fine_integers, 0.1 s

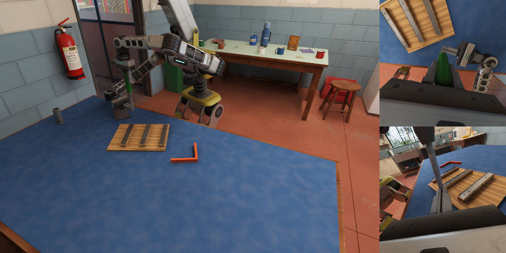R 409 -130 96, -17 97 -19, 99 17 0, 2. L 407 -121 283, 1 1 -100, 17 -99 -1, 28. Base. Camera 977 959 734, -59 -60 -55, -71 70 -1
40879,-13034,9570,-12081,-14349,-9983,179,40679,-12093,28279,-31242,-2668,-140,2771,0,0,0

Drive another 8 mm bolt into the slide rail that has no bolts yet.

40904,-13091,9667,-12065,-14303,-10014,0,40755,-12138,28069,-31312,-698,-75,4,2,-3,0
